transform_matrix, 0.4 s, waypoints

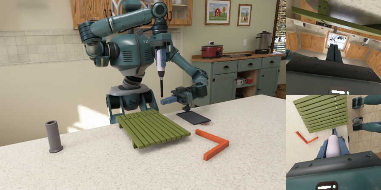R 470 -21 278, 0 1 -100, -100 0 0, 33. L 469 -11 102, 0 -99 -12, 100 0 0, 2. Base. Camera 1165 -380 343, -90 35 -25, 37 93 -5
right matrix: 0.002 -1.000 0.004 0.470 -1.000 -0.002 0.007 -0.021 -0.007 -0.004 -1.000 0.278; gripper: 0.033
left matrix: -0.001 1.000 -0.002 0.469 0.119 -0.002 -0.993 -0.011 -0.993 -0.001 -0.119 0.102; gripper: 0.002
base: 0.000 0.000 0.000

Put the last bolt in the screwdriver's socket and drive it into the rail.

right matrix: 0.003 -1.000 0.003 0.470 -1.000 -0.003 -0.001 -0.021 0.001 -0.003 -1.000 0.279; gripper: 0.000
left matrix: -0.001 1.000 -0.003 0.469 0.120 -0.003 -0.993 -0.010 -0.993 -0.001 -0.120 0.105; gripper: 0.000
